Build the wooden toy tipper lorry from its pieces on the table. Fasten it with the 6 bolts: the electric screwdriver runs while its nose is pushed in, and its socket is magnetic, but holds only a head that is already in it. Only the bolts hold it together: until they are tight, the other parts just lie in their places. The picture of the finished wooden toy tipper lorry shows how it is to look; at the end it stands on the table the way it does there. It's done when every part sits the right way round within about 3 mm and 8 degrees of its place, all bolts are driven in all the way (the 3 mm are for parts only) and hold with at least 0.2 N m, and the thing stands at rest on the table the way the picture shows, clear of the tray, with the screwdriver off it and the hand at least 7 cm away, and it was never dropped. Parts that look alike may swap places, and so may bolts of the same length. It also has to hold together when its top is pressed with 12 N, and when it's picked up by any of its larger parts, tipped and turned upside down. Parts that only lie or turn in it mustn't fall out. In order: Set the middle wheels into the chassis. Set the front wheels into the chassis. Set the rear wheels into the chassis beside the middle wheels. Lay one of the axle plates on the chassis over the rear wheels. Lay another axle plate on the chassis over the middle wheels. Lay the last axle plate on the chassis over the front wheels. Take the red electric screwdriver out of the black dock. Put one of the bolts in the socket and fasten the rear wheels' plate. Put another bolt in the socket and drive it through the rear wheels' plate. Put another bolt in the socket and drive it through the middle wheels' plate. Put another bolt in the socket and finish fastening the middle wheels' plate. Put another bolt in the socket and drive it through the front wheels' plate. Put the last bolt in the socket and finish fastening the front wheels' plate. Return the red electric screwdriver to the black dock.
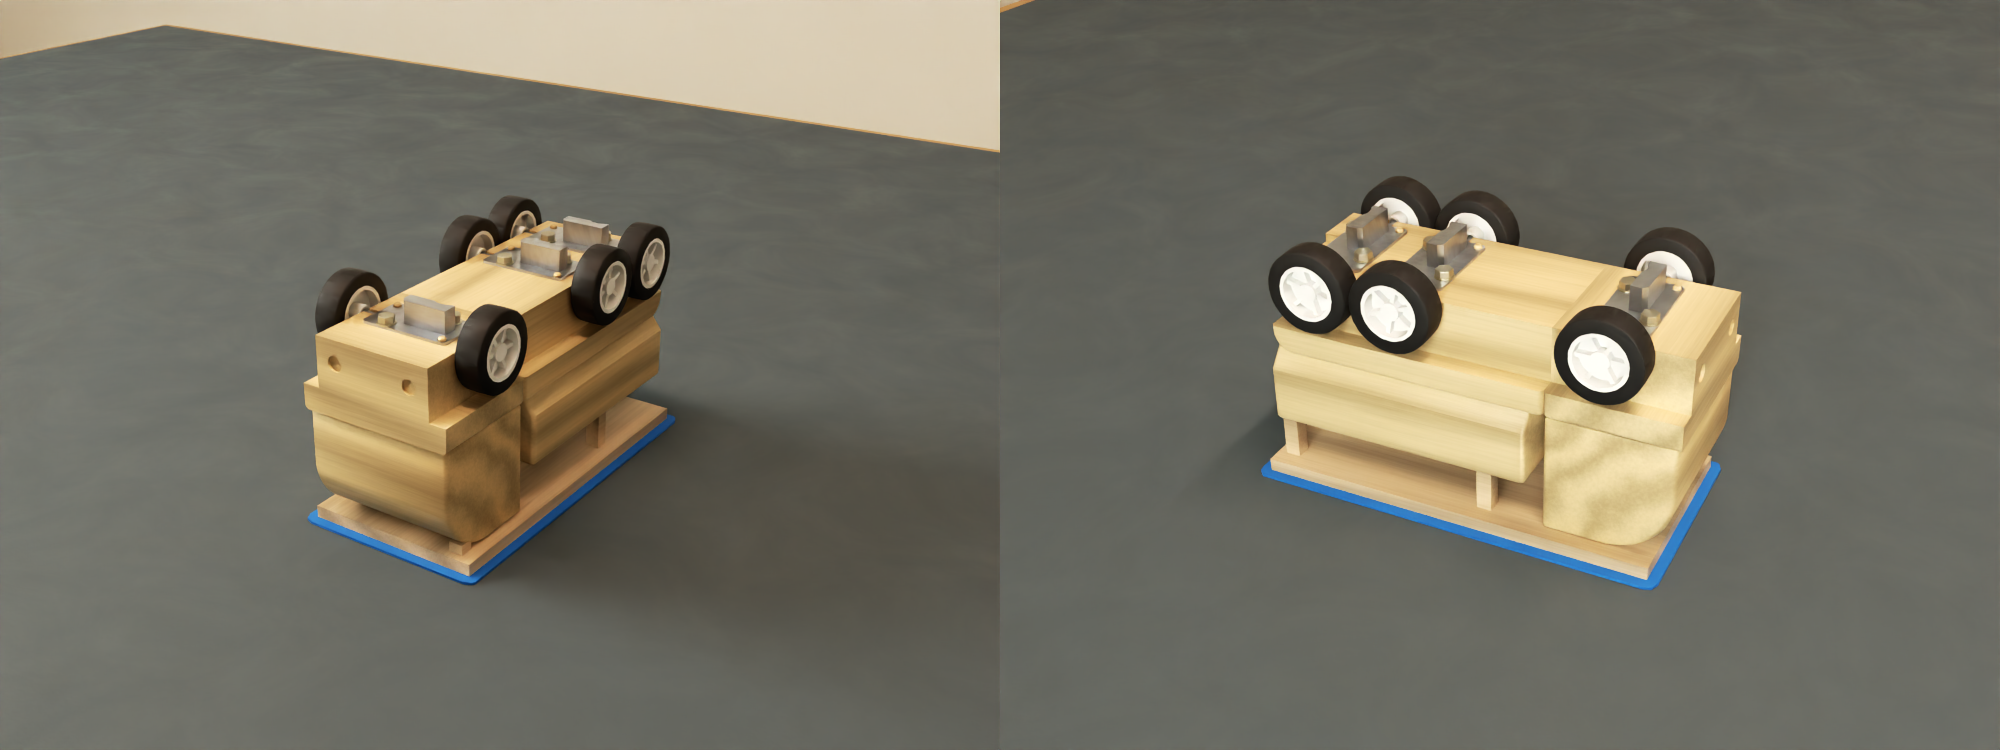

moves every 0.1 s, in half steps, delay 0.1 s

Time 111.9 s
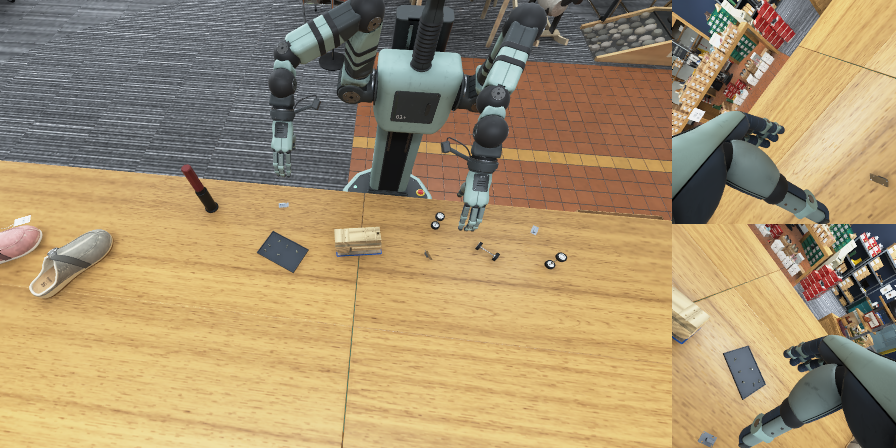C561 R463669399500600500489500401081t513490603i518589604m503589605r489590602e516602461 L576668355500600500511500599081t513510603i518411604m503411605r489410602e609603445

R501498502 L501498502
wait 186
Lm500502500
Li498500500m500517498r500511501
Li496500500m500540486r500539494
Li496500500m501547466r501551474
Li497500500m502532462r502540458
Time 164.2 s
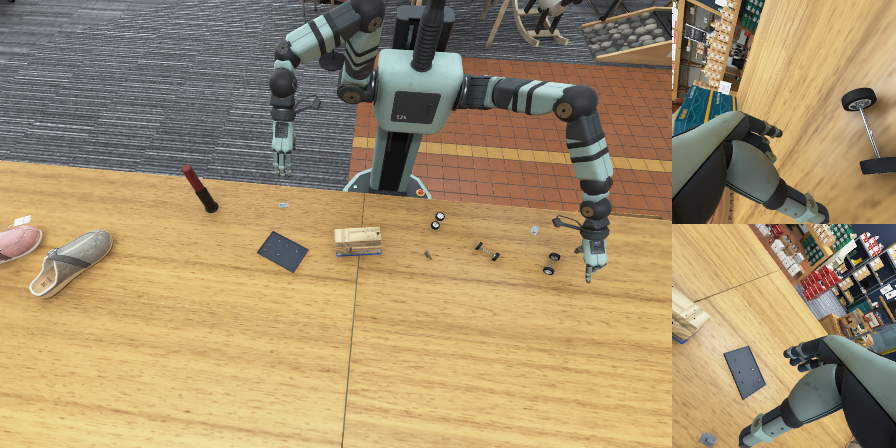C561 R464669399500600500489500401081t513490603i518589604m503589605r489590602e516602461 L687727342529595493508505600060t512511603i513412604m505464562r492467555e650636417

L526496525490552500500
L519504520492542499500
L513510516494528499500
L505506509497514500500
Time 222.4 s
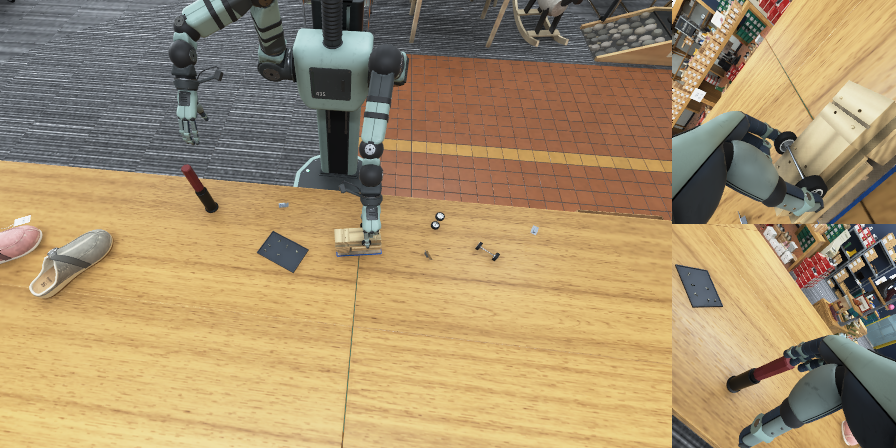C561 R393669429500600500488500401081t513490603i518589604m503589605r489590602e445602491 L520719365500600498493502600048t512501605i513420606m505463553r492464547e530627446

L501508504
hold
L501508504
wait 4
Lt502481501
hold
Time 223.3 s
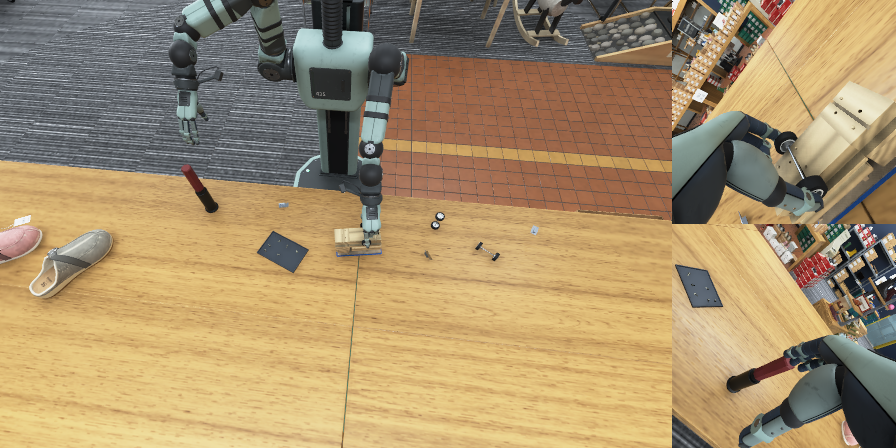C561 R393669429500600500488500401081t513490603i518589604m503589605r489590602e445602491 L520719365500600497493503600048t512501605i513420606m505463553r492464547e529627446

hold
Lt501481501
hold
hold
hold
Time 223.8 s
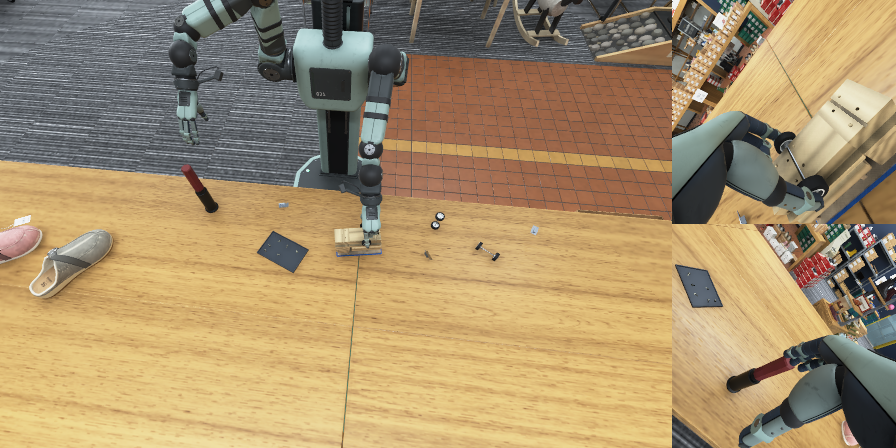C561 R393669429500600500488500401081t513490603i518589604m503589605r489590602e445602491 L520720366501600497493503600047t513501605i512420606m505463553r492464547e529627446

hold
hold
Lt500481501
hold
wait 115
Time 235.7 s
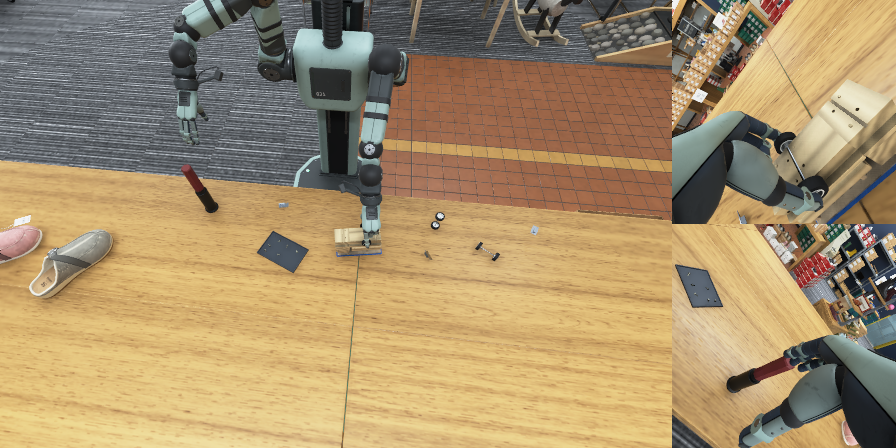C561 R393669429500600500488500401081t513490603i518589604m503589605r489590602e445602491 L520720365501600497493503600048t512501605i512420606m505463553r492464547e529627446

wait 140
Lt501487501i500508501
Lt500496501i500502501
Lt500501500i500499500
hold
Li500499500
Lt500500501i500499500
Lt500503500i500498500
Lt500504499
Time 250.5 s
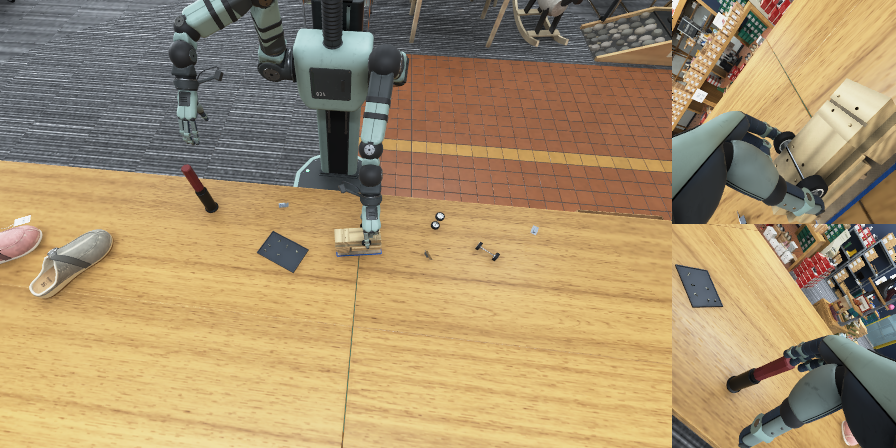C561 R393669429500600500488500401081t513490603i518589604m503589605r489590602e445602491 L520720366501600497493503600052t512504605i512417606m505463553r492464547e529627446

hold
hold
Lt500502500i500498500m500501502r500501502
Lt500502499i500497499m500500505r500501504
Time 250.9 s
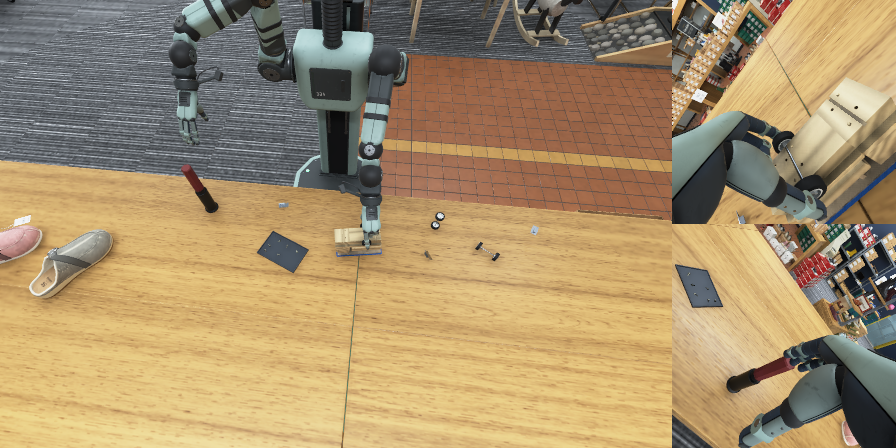C561 R393669429500600500488500401081t513490603i518589604m503589605r489590602e445602491 L520720366501600497493503600056t512507604i512416605m505463553r492464547e529627446

Lt501502500i500497499m500501506r500501504
Lm500500505r500501504
Li501496499r500501503
Li500497499
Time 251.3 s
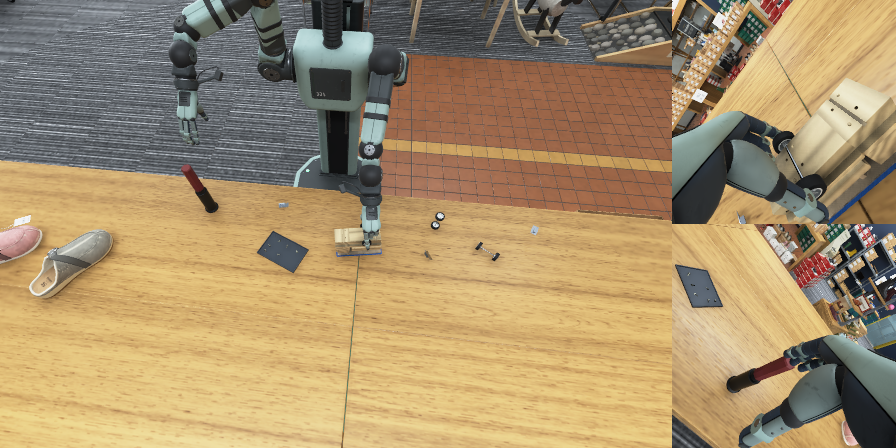C561 R393669429500600500488500401081t513490603i518589604m503589605r489590602e445602491 L520720366501600497493503600059t513510603i512414605m505464560r492466552e529627446

Lm500500501r500500502
Lm500500501
Lt500501500m500500502r500500502
hold
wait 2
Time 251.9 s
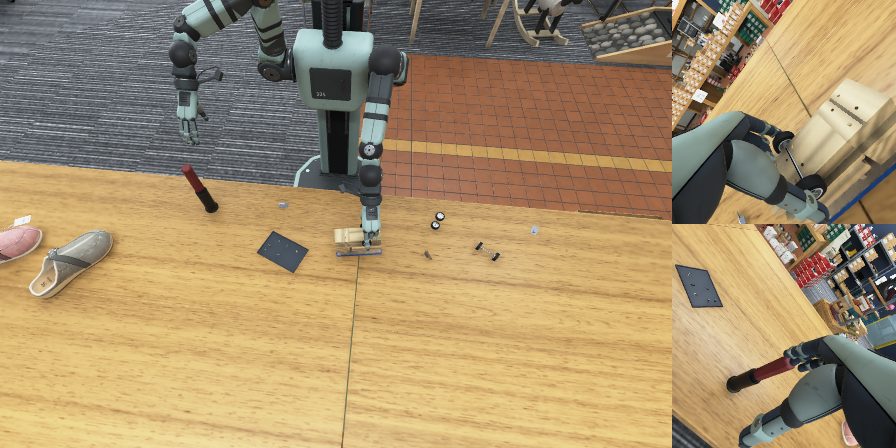C561 R393669429500600500488500401081t513490603i518589604m503589605r489590602e445602491 L520720366501600497493503600061t513511603i512412604m505463562r492466555e529627446

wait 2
L501494502
L503476503
L509458505500498497500t500497501i500502501
L532454510504494489500t500493501i500505501
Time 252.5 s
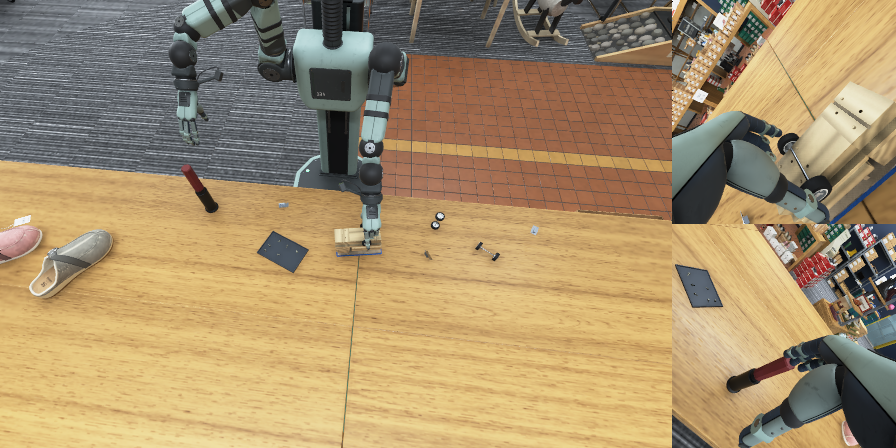C561 R393669429500600500488500401081t513490603i518589604m503589605r489590602e445602491 L520717366501600497493503600061t513511603i512412604m505463562r492466555e529626447

L558464517508490481500t500490501i500508501
L575480522511488476500t500489500i500510500
L584494524513486471500t500490500i500510500
L585500526512484470500t500490500i500510500
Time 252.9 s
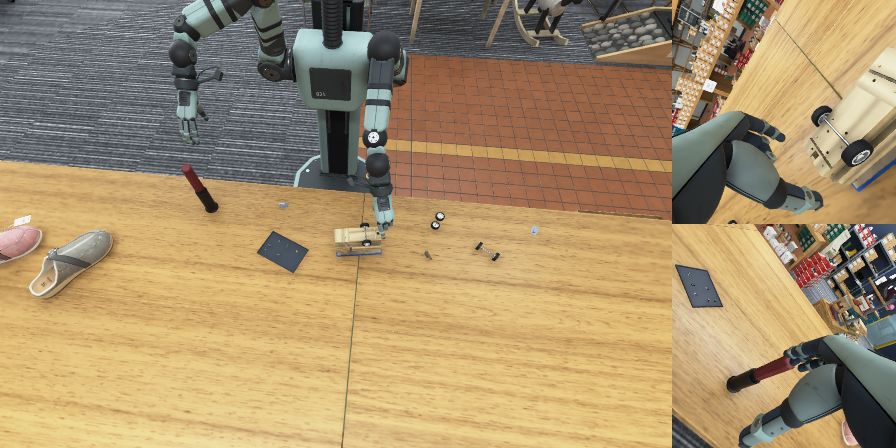C561 R393669429500600500488500401081t513490603i518589604m503589605r489590602e445602491 L533711370516599504486499599043t513499604i513423605m505463562r492466555e529621451

L584502527510486468500t500494500i500506500
L587502527510486468500i500502500
L585502526509486467500t500487499i501511499m500500499r500500499e496516488
L588502526509486467500t501475496i502523496m500500497r500500497
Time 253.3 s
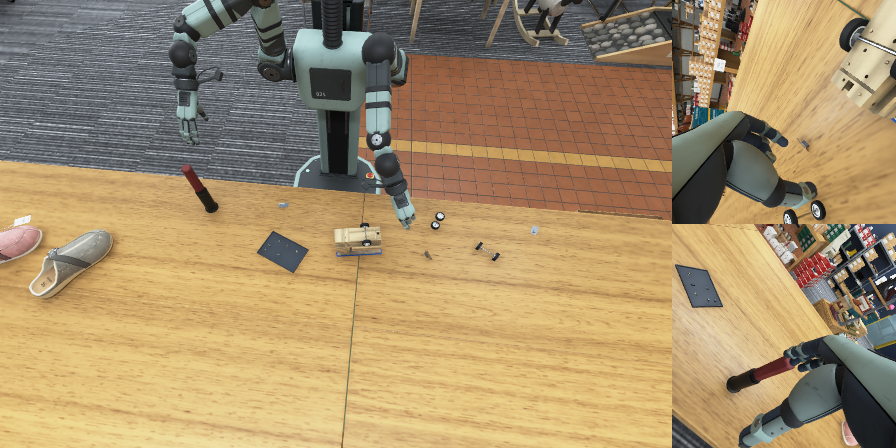C561 R393669429500600500488500401081t513490603i518589604m503589605r489590602e445602491 L552711375537592514474495597032t513491604i513430605m505463562r492466555e525622451

L588502526508486468500t502469492i503530492
L587502525506488467500t500510501i499490501m500500501r500500502e502524477
L579504524506490469500i498480504r500500503
L570508523504490473500
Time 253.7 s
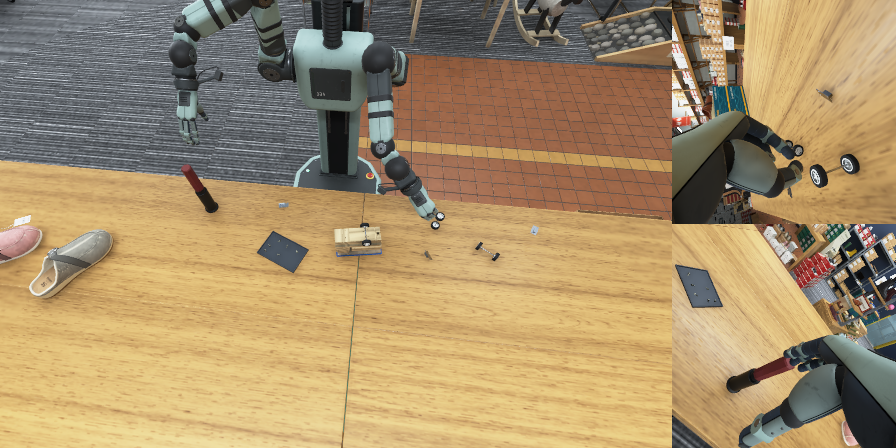C561 R393669429500600500488500401081t513490603i518589604m503589605r489590602e445602491 L571711381556580524465497593009t513475603i513444604m505463561r492466554e525626448

L556512519502492477500m500500501
L534522511501496486500
L515528506
L505518503500500497500
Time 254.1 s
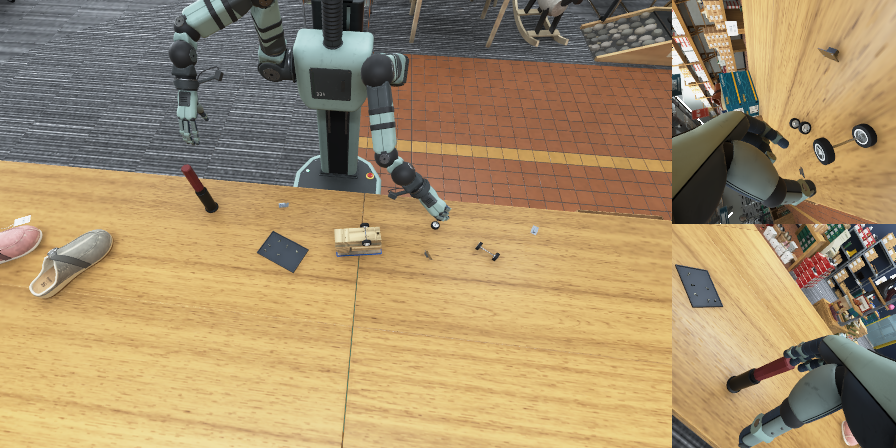C561 R393669429500600500488500401081t513490603i518589604m503589605r489590602e445602491 L581715384565571528460500592030t513490605i512432605m505463562r492466556e525632444

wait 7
L501500502
hold
hold
hold
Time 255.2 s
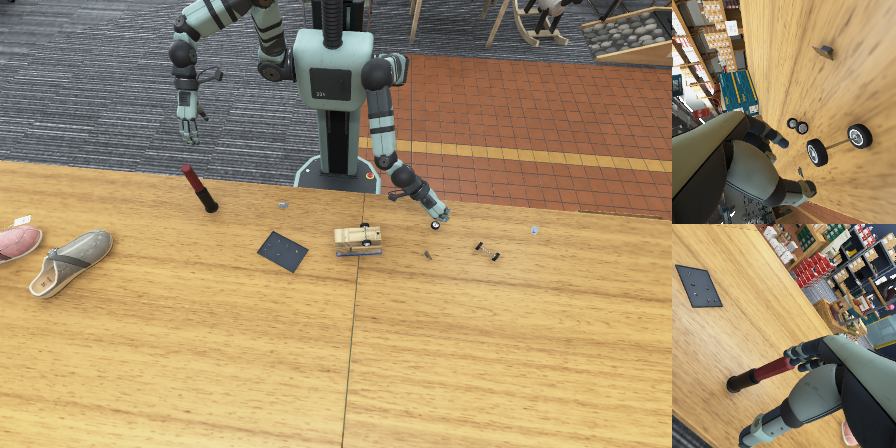C561 R393669429500600500488500401081t513490603i518589604m503589605r489590602e445602491 L582717384565570528460500592030t513490605i512432605m505463562r492466556e525634442

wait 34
L500508503
L500522500
L500532500
L503532500
L501522502
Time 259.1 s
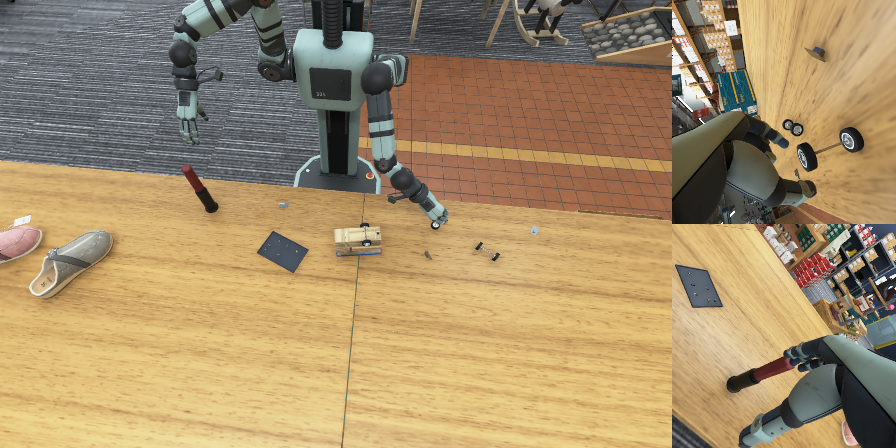C561 R393669429500600500488500401081t513490603i518589604m503589605r489590602e445602491 L582721384565570528460500592030t513490605i512432605m505463562r492466556e525637441

hold
hold
Lt500498500i500502500
Lt500494500i500505500
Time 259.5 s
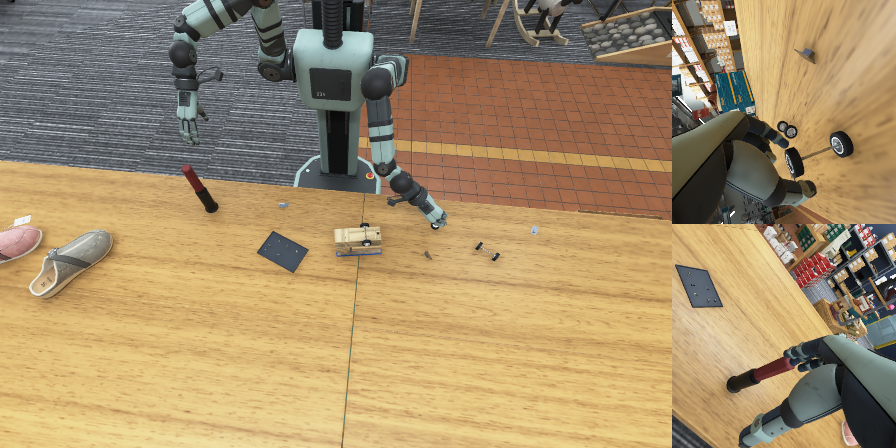C561 R393669429500600500488500401081t513490603i518589604m503589605r489590602e445602491 L582724384565570528460500592030t513490605i512432605m505463562r492466556e525639440

Lt500491500i500508500
Lt500489500i500510500
Lt500498500i501503500
Lt500493498i501509498m500500499r500500499
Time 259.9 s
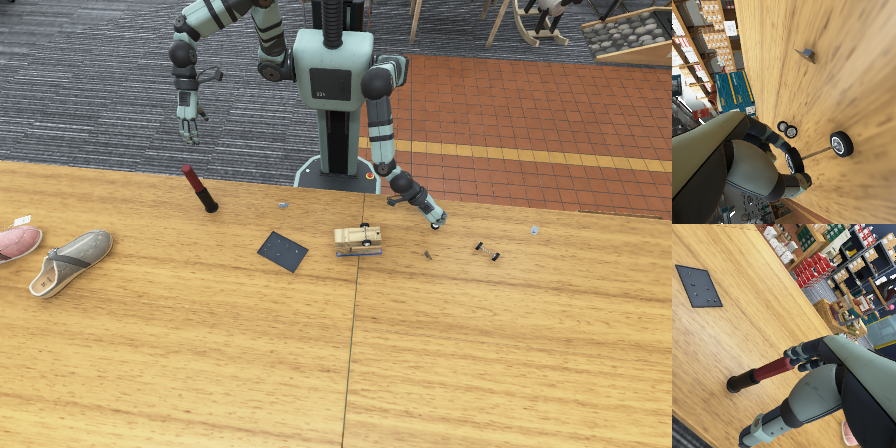C561 R393669429500600500488500401081t513490603i518589604m503589605r489590602e445602491 L582724384565570528460500592017t513481605i512440606m505463562r492466556e525639440

Lt501487496i502514496m500500497r500500497
Lt501483495i502517495
Lt501484496m500500497
Lm500500497r500500498
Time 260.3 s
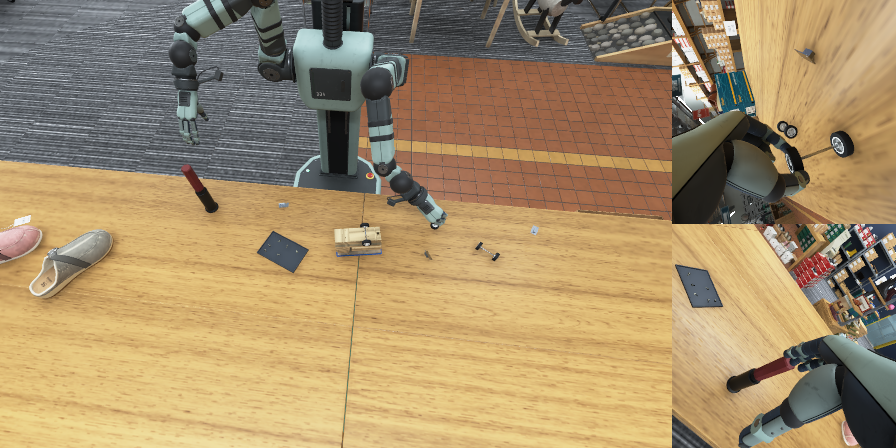C561 R393669429500600500488500401081t513490603i518589604m503589605r489590602e445602491 L582724384565570528460500592014t513479604i513442605m505463559r492466553e525639440

Lr500500498
Lm500500497r500500498
Lr500500498
Lm500500498r500500498
Lm500500498r500500498
Lr500499498
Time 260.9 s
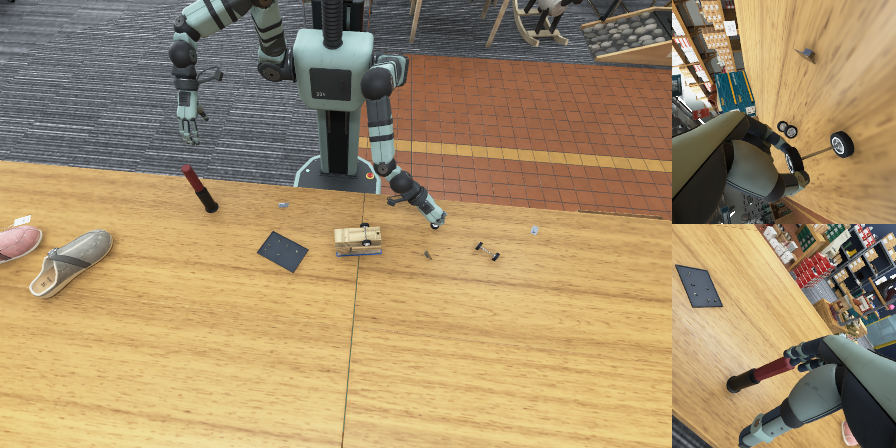C561 R393669429500600500488500401081t513490603i518589604m503589605r489590602e445602491 L582724384565570528460500592014t513479604i513443605m505463555r492466549e525639440

Lm500499498
Lr500499499
Lr500499499
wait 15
Lt502485496
hold
hold
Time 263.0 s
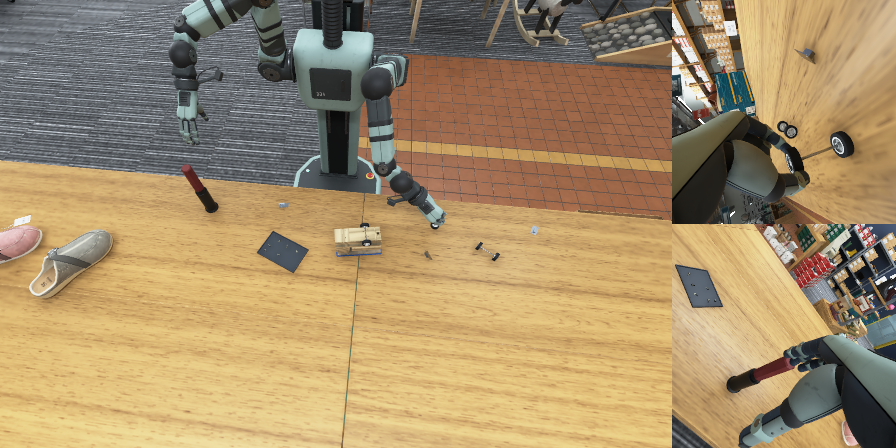C561 R393669429500600500488500401081t513490603i518589604m503589605r489590602e445602491 L582724384565570528460500592015t513479604i513443605m505462553r492464547e525639440

hold
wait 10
L503498503498500504500
L508490504494500515500
L512484506487500529500
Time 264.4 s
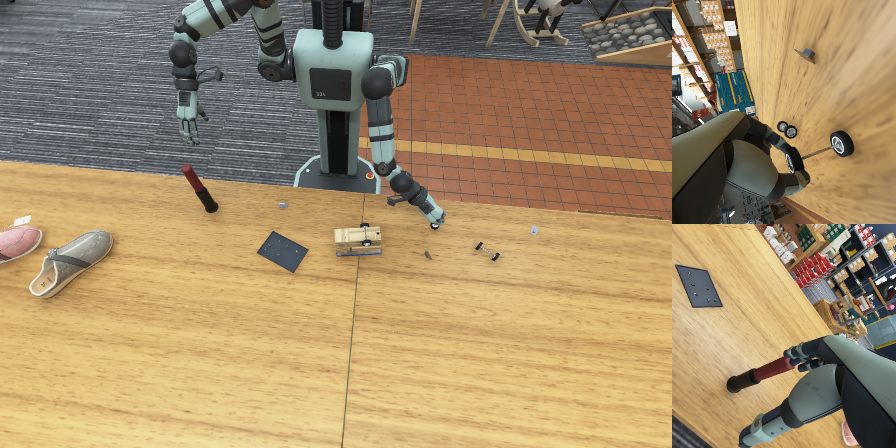C561 R393669429500600500488500401081t513490603i518589604m503589605r489590602e445602491 L582724384564571528460500592015t513479604i513443605m505462553r492464547e525638440

L518486509482498541500
L519494510479498548500
L520500509479500550500
L520502509478500552500t501484496
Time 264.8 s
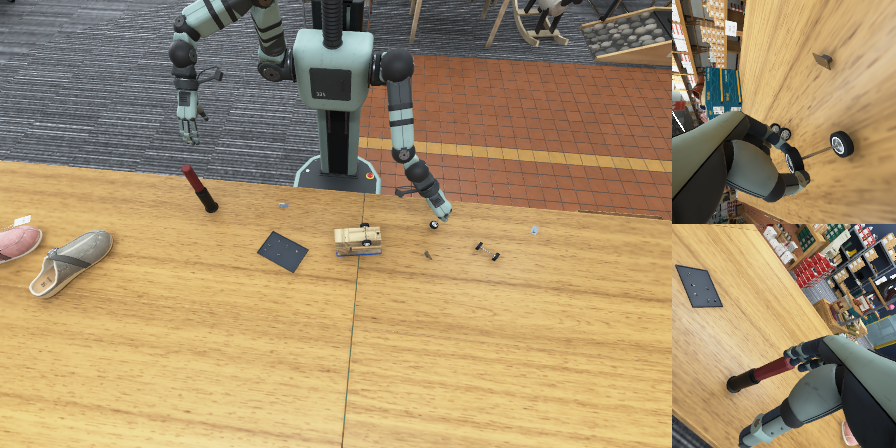C561 R393669429500600500488500401081t513490603i518589604m503589605r489590602e445602491 L584722385543588519459500591015t513479604i513443605m505462553r492464547e540626444

L519506510479500550500
L516508510479500550500
L518512509479500550500
L516516510478498552500
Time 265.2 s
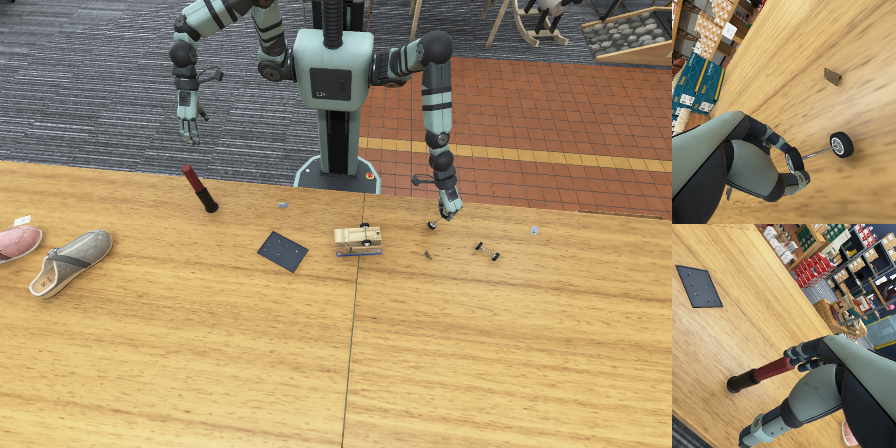C561 R393669429500600500488500401081t513490603i518589604m503589605r489590602e445602491 L587724386507600503459500591014t513479604i513443605m505462553r492464547e565621452

L515520509478498552500
L515524509478500549500
L513526507478500549500
L511526507479500550500
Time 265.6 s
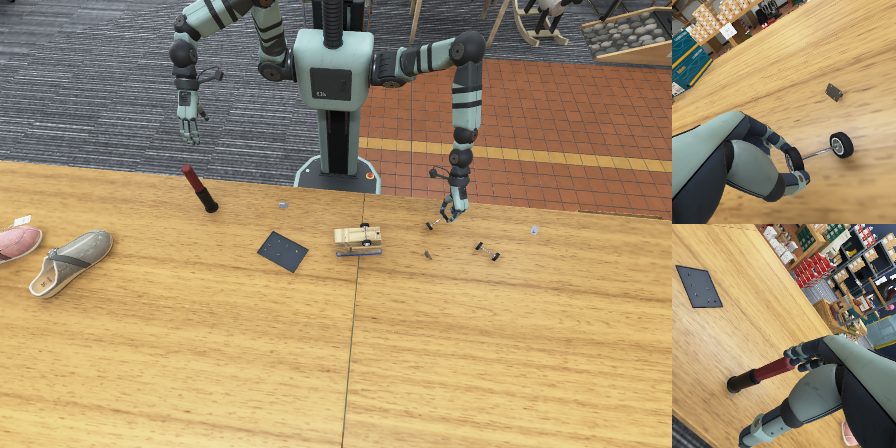C561 R393669429500600500488500401081t513490603i518589604m503589605r489590602e445602491 L589728387469594487459499591014t513479604i513443605m505462553r492464547e589629461

L508528506479500550500
L505530506481500546500
L503526503487500529500
L500520503
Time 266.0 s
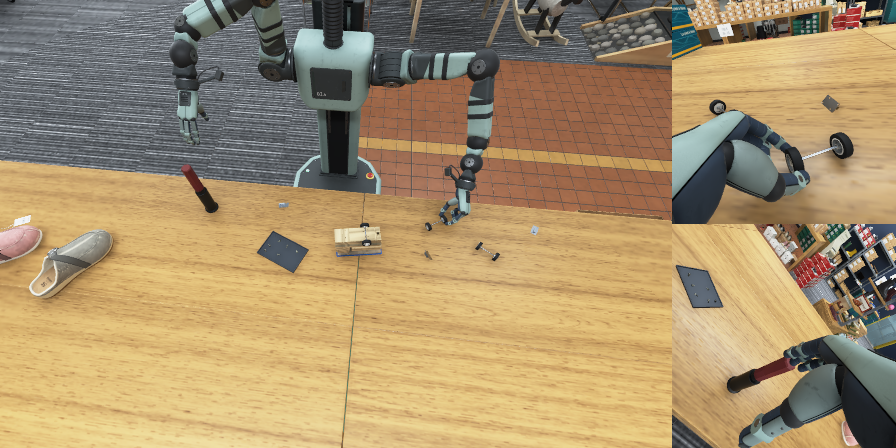C561 R393669429500600500488500401081t513490603i518589604m503589605r489590602e445602491 L590734388438574474459498591014t513479604i513443605m505462553r492464547e607647469

L497510503498498501500
hold
L500502503501500502500
L498502501
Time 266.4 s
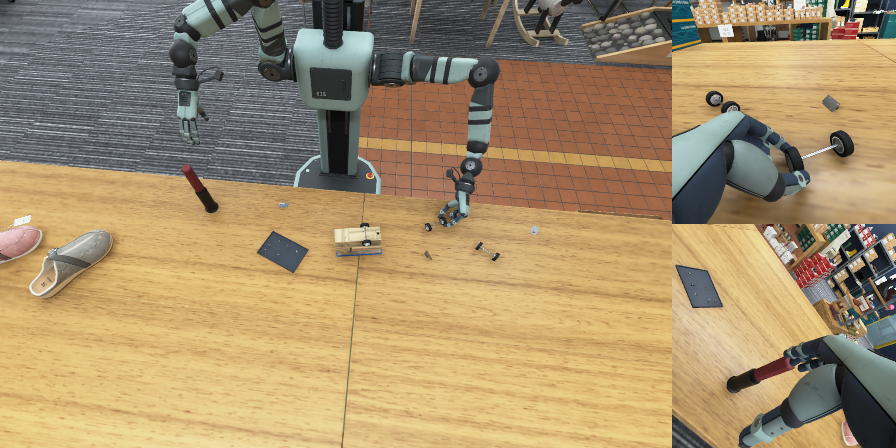C561 R393669429500600500488500401081t513490603i518589604m503589605r489590602e445602491 L590737388435571471458499591014t513479604i513443605m505462553r492464547e609652469

hold
Lt500485496
hold
hold
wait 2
